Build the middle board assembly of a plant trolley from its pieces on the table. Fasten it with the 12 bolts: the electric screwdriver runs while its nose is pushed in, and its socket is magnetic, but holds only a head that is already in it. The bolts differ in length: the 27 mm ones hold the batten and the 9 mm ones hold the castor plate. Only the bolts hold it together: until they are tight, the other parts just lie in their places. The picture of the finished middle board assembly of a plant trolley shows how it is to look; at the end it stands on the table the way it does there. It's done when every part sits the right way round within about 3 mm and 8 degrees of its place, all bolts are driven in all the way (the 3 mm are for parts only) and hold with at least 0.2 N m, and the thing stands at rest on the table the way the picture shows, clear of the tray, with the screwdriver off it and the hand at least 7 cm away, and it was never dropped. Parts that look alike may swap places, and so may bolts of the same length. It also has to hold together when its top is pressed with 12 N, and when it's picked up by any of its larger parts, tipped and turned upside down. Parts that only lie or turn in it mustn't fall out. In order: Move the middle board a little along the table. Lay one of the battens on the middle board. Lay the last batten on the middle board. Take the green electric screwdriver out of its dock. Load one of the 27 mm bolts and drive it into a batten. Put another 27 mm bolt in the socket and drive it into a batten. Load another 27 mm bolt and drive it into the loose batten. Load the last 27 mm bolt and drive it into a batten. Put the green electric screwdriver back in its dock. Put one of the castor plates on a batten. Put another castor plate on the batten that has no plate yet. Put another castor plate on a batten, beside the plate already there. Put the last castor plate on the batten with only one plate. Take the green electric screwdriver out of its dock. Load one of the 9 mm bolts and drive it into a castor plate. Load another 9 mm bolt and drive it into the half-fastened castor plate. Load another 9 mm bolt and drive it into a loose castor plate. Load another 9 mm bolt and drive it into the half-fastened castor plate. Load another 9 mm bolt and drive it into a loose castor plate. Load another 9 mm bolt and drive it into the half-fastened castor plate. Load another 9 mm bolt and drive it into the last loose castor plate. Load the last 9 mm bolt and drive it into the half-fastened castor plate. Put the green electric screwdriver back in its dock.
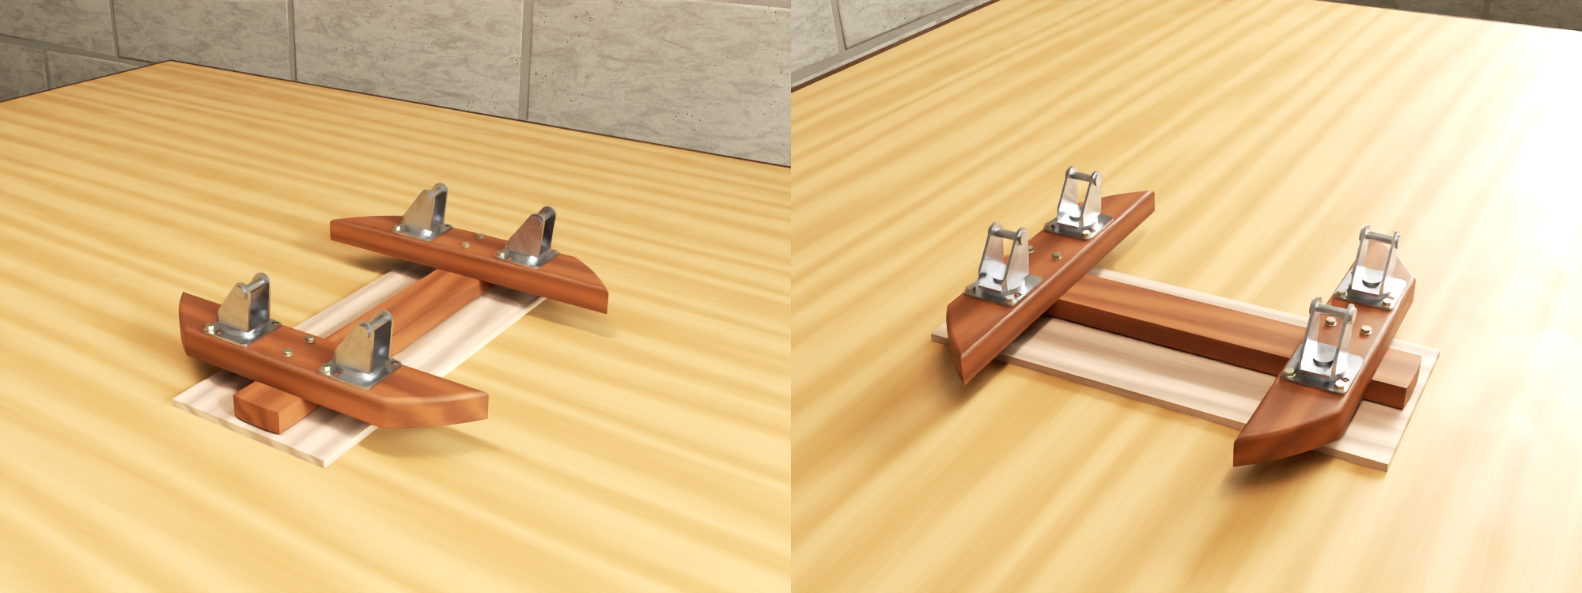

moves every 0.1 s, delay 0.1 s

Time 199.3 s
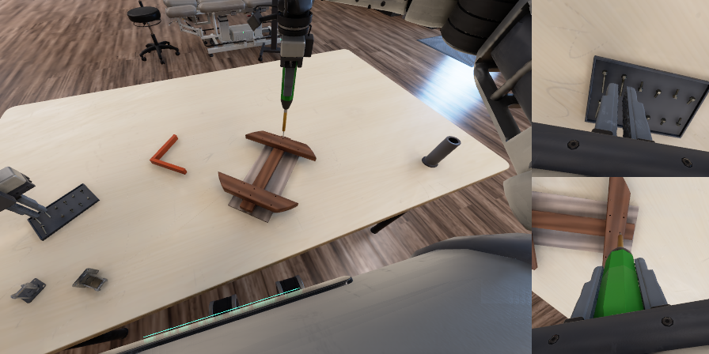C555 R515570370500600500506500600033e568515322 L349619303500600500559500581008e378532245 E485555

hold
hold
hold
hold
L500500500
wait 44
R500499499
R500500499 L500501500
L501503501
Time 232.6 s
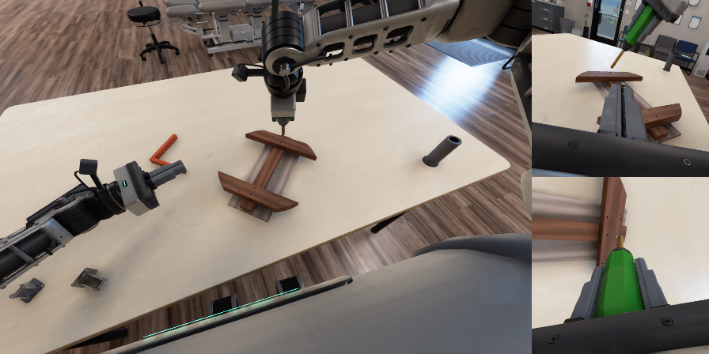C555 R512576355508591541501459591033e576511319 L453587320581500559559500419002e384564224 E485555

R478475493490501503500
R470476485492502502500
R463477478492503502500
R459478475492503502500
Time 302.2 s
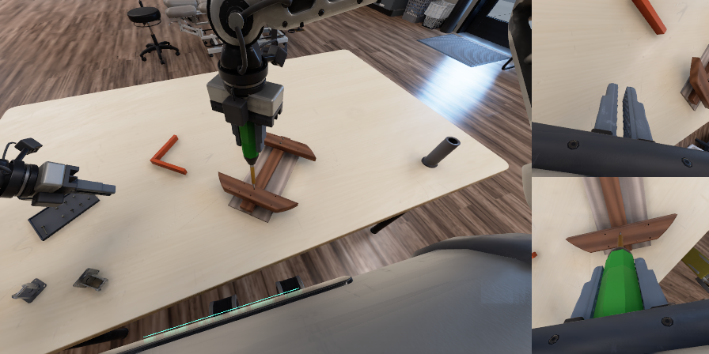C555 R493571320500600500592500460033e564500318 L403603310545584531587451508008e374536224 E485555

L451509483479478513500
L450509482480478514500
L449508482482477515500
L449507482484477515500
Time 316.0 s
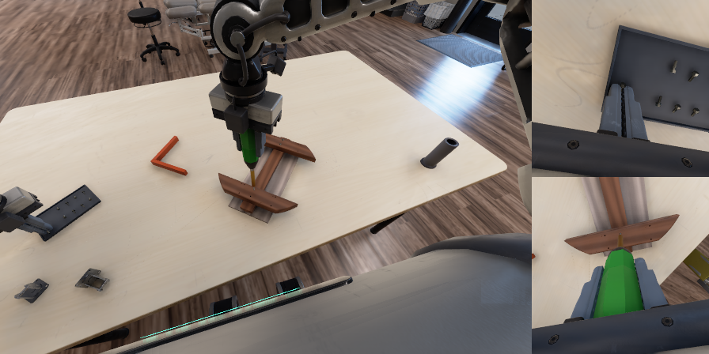C555 R495577319500600500592500461033e565504319 L356627291500600500558500582002e378543229 E485555

R500506500 L500490499
R500509499 L500480500
R500511499 L503475502501502500500
R499511500 L509473505503505498500
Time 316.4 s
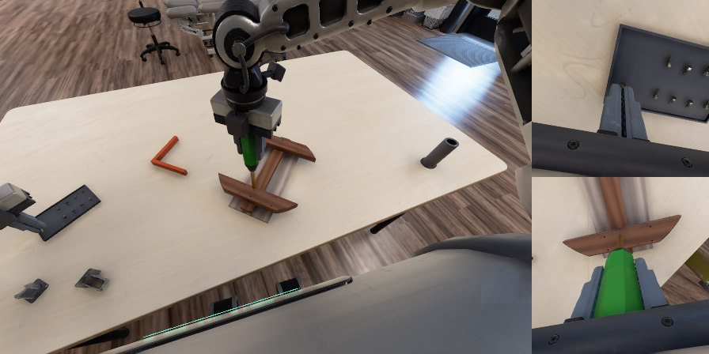C555 R495581319500600500592500461033e565505319 L357620291500600501559500581002e378540226 E485555

R499508500 L519474508505508495500
R500507500 L530480514507512492500
R501506500 L540487519510517490500
R500506500 L548491522513520488500e499497496
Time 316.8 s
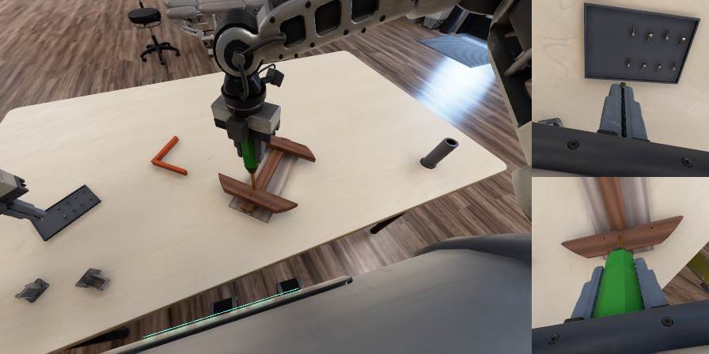C555 R495582319500600500592500461033e564506320 L366612296509599509569488571002e377538224 E485555

Re500502499 L553493522515522488500
R500507500 L555492523517522488500
L555493522519522489500
L554493521521522490500
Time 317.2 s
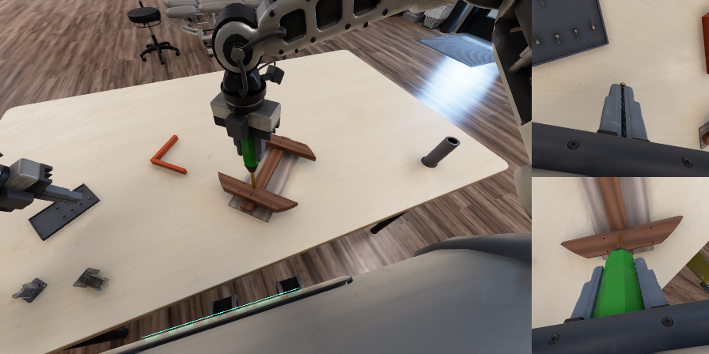C555 R493579320500600500592500460033e562503320 L389604309533590527584459534002e374535225 E485555

L554492519523522490500
L553491518524521491500
L551491516525519492500
L548490514526518493500
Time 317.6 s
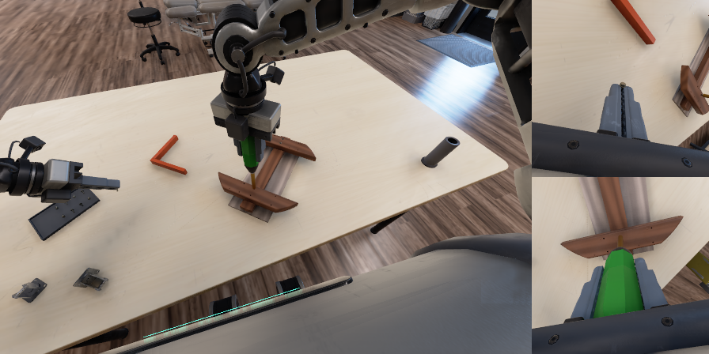C555 R493579320500600500592500460033e562503320 L410601316552575540583445495002e374538225 E485555

L546490512528516494500
L544490510529515495500
L541489508530514496500
L539489506530512496500
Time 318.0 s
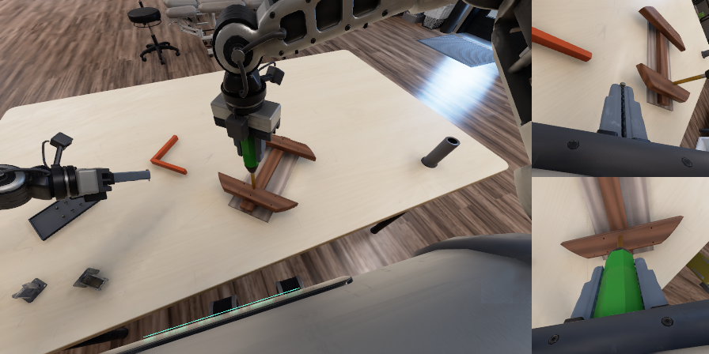C555 R493579320500600500592500460033e562503320 L431596321570547553571452449002e376547226 E485555

L537489503531510497500
R500506500 L534490500532508498500
L530490499532506498500
L525491498528505498500
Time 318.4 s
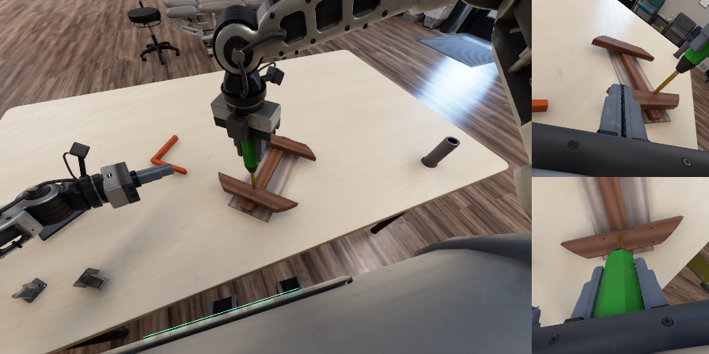C555 R493579320500600500592500460033e562503320 L446591322578518559562480424002e382561223 E485555

R500506500 L519492497523503498500e517528494
L513494497517502499500
L508497499511501499500
hold
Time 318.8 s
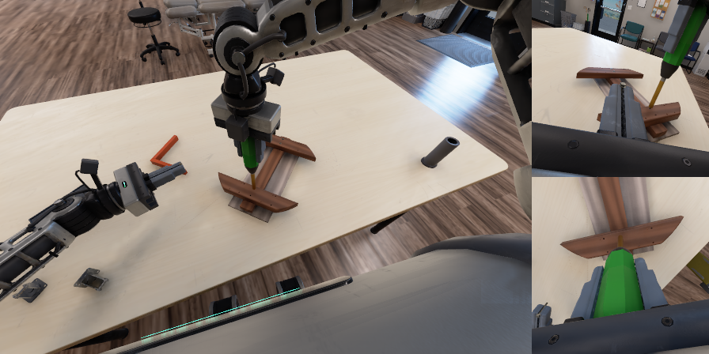C555 R493580320500600500592500460033e562503320 L452589320581502559559498420002e387570221 E485555

hold
L500500500
hold
hold
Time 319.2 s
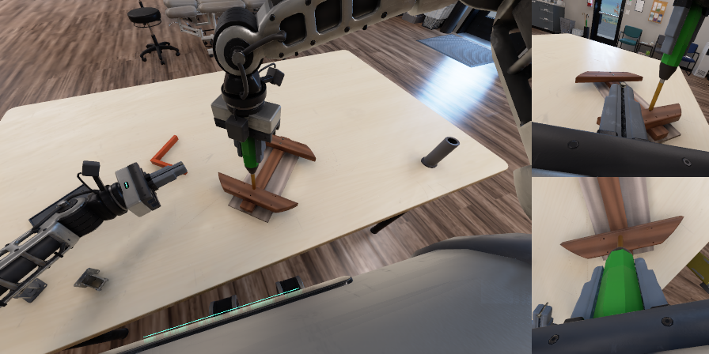C555 R493580320500600500592500460033e562503320 L453589320581500559559500419002e388571221 E485555

L500501500
hold
hold
hold
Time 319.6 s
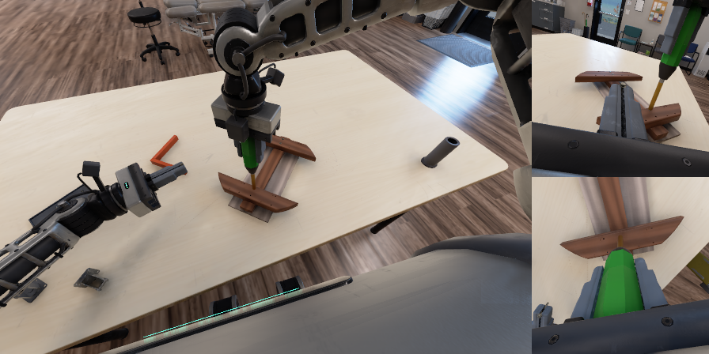C555 R493580320500600500592500460033e562503320 L453589320581500559559500419002e388571221 E485555

hold
hold
hold
hold
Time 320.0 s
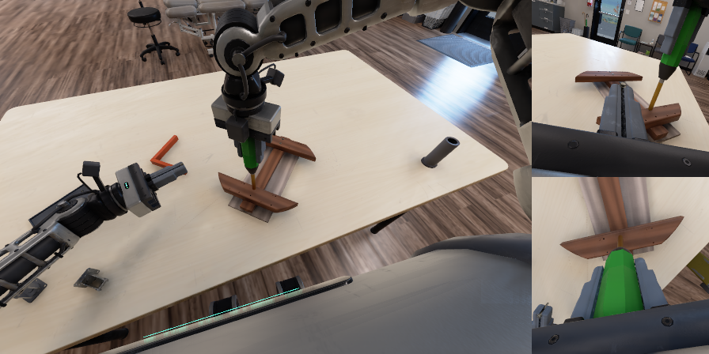C555 R493580320500600500592500460033e562503320 L453589320581500559559500419002e388571221 E485555

hold
hold
hold
hold
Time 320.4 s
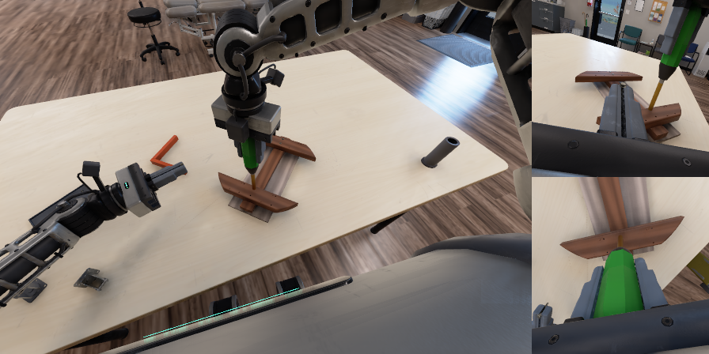C555 R493580320500600500592500460033e562503320 L453589320581500559559500419002e388571221 E485555

hold
hold
hold
hold
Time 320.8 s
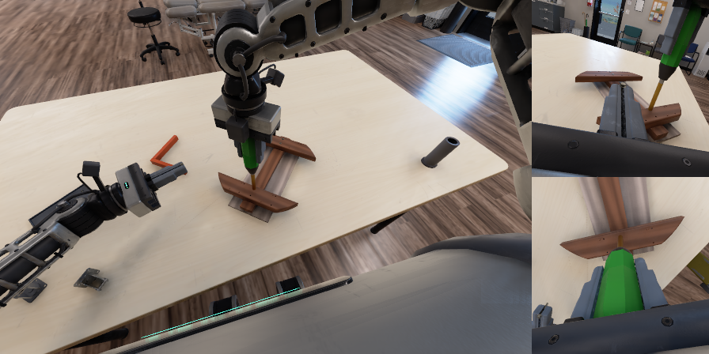C555 R493580320500600500592500460033e562503320 L453589320581500559559500419002e388571221 E485555

hold
hold
hold
hold
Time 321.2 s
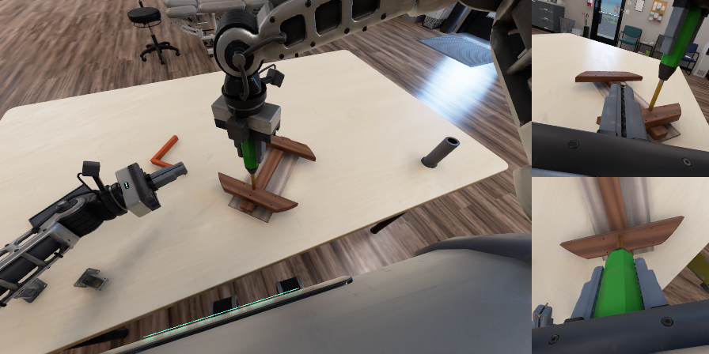C555 R493580320500600500592500460033e562503320 L453589320581500559559500419002e388571221 E485555

hold
hold
hold
hold
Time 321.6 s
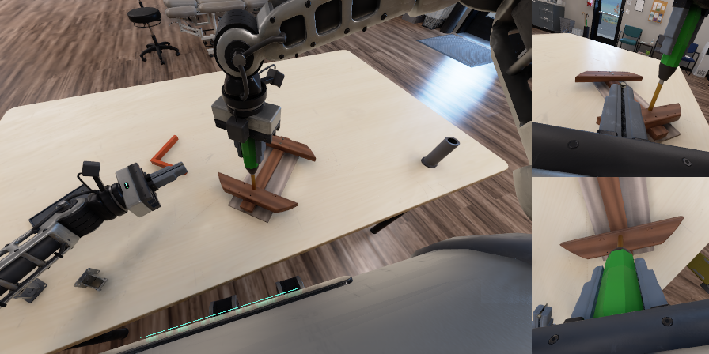C555 R493580320500600500592500460033e562503320 L453589320581500559559500419002e388571221 E485555

hold
R500504500
hold
hold
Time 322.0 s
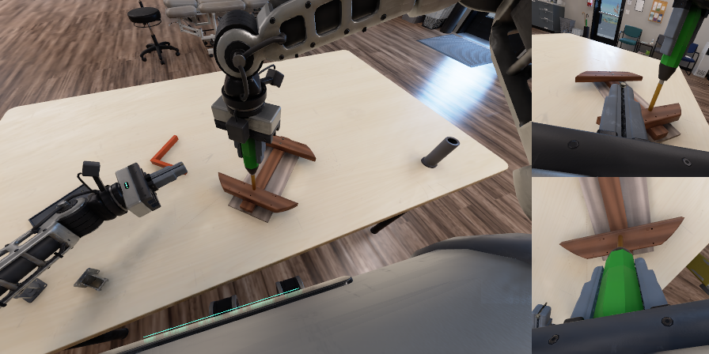C555 R493580320500600500592500461034e562503320 L453589320581500559559500419002e388571221 E485555

hold
hold
hold
hold
hold
R500504500
hold
hold
hold
R500504500
hold
hold
hold
hold
hold
hold
hold
R500505500
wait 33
R500502500500498500500
R500498499500496500500
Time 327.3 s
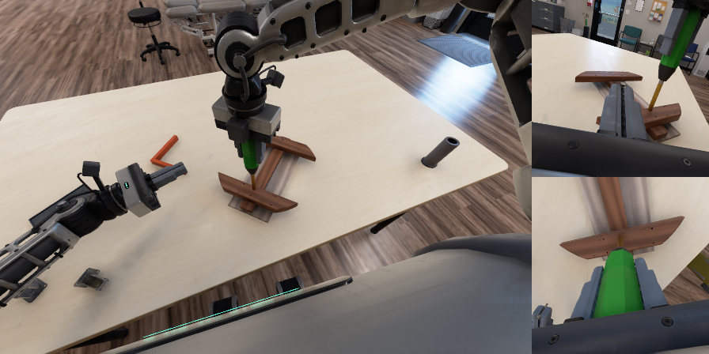C555 R493581320500600500592500460034e562503320 L453589320581500559559500419002e388571221 E485555

R495497496503497496500
R490500491507499492500
R485502488510500488500
R484503487511500487500
